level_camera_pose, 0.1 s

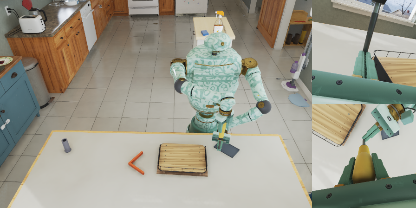R 349 1012 1078, 0 100 0, 75 0 66, 34. L 351 1191 1089, -33 6 -94, -94 0 33, 1. Base. Camera 1305, -2 60 80, 100 4 0
R587753519500600500575500566034 L588798522467506406406500533001 B500500500

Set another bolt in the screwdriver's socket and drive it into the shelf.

R587754520500600500575500566000 L588797522467505406406500533003
